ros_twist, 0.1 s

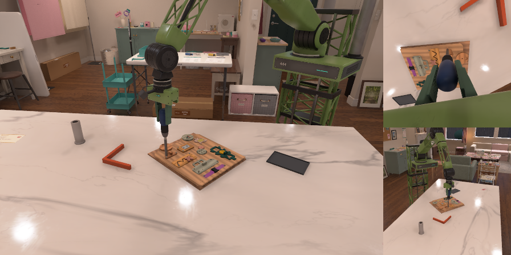R 970 -110 183, 2 0 -100, 17 -99 0, 34. Base. Camera 1477 572 593, -62 -64 -45, -72 69 0

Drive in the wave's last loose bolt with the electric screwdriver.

twist: {linear: {x: 0.000, y: 0.084, z: 0.040}, angular: {x: 0.00, y: 0.00, z: 0.00}}
gripper: {position: 0.024}
cmd_vel: {linear: {x: 0.000, y: 0.000}, angular: {z: 0.00}}
